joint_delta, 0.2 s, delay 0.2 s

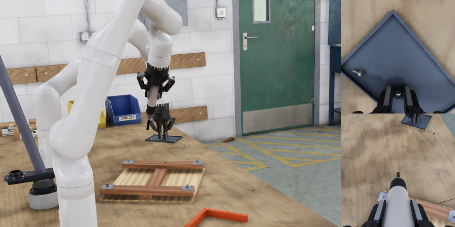R joints 8 26 -41 92 -13 43 37, 413 105 301, 0 58 -82, 95 -25 -18, 32. L joints -1 56 40 83 -42 58 -40, 574 534 29, 0 -4 -100, 100 6 0, 15. Camera -75 -1509 584, 31 93 -21, 94 -33 -5

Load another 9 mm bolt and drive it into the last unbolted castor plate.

R498500498500498500502468 L511490504505505505491500
